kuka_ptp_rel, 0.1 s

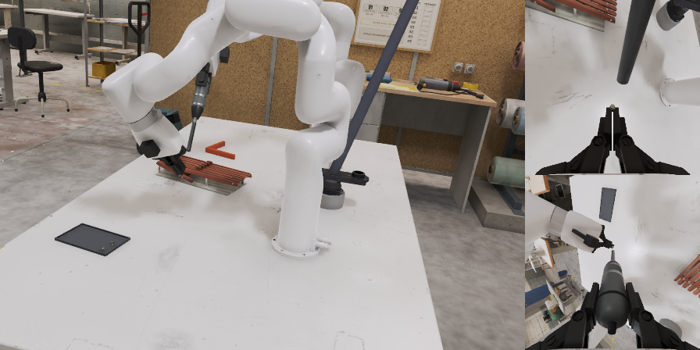R joints 59 -2 -14 111 40 50 19, 396 128 354, -6 65 -76, 7 -76 -65, 35. L joints 26 3 -38 126 21 83 -116, 394 317 166, -41 -42 -81, -91 18 37, 2. Camera -17 1429 593, 15 -93 -35, -97 -20 10

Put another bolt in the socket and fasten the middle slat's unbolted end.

R: GRIP(20.0)
L: PTP_REL {A1 0.12, A2 0.50, A3 0.41, A4 -0.93, A5 -0.23, A6 1.35, A7 -1.50}
L: GRIP(0.0)
